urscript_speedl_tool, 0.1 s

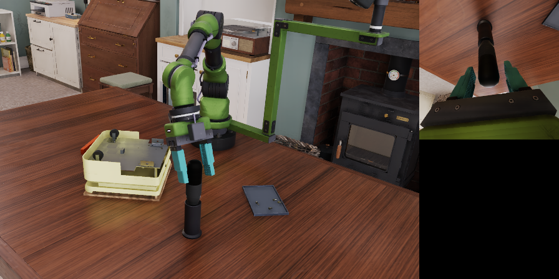R -9 434 801, 22 93 -31, 82 0 57, 60. Camera 1362, 2 40 92, 100 -5 0

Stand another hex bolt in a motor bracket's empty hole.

speedl(in_tool([-0.071, 0.000, -0.170, 0.00, 0.00, 0.00]), a=5)
rq_move(93)
